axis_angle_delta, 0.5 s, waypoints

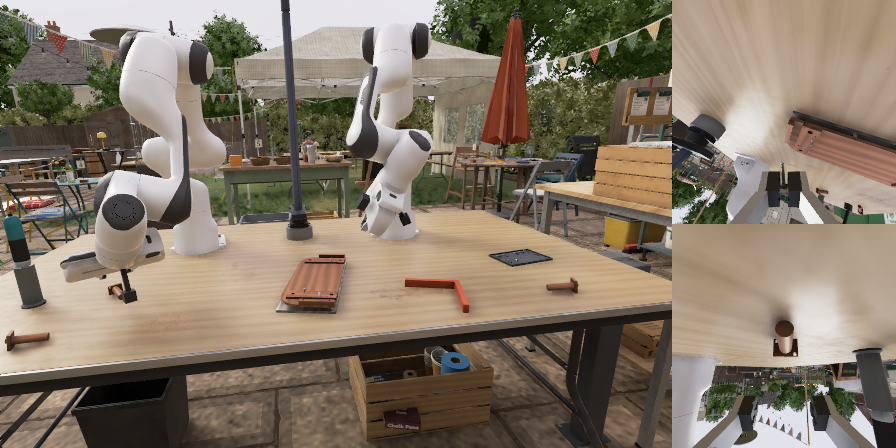R 432 -462 72, -63 -43 -64, 56 -83 0, 44. L 349 178 127, -36 -42 -83, 93 -16 -33, 6. Camera 1301 -38 380, -96 13 -25, 14 99 -3

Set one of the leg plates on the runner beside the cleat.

right position: 0.0 0.0 0.0
left position: -0.8 -6.4 -0.8; rotation: -0.16 -0.31 -0.94 37.4; gripper: 0.0
